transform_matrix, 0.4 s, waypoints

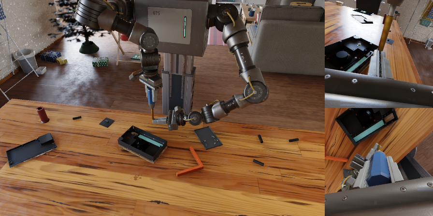R 382 -20 255, 0 0 -100, -53 -85 0, 34. L 380 -9 103, 17 -97 -16, -99 -17 0, 2. Base. Camera 1221 291 892, -75 -23 -62, -28 96 -2
right matrix: 0.850 -0.526 -0.003 0.382 -0.526 -0.850 0.001 -0.020 -0.003 0.001 -1.000 0.255; gripper: 0.034
left matrix: 0.029 -0.985 0.169 0.380 -0.160 -0.171 -0.972 -0.009 0.987 0.001 -0.163 0.103; gripper: 0.002
base: 0.000 0.000 0.000

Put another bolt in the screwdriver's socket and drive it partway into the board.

right matrix: 0.850 -0.527 0.002 0.383 -0.527 -0.850 0.003 -0.020 0.000 -0.003 -1.000 0.256; gripper: 0.000
left matrix: 0.029 -0.985 0.168 0.380 -0.161 -0.171 -0.972 -0.010 0.987 0.001 -0.163 0.102; gripper: 0.010
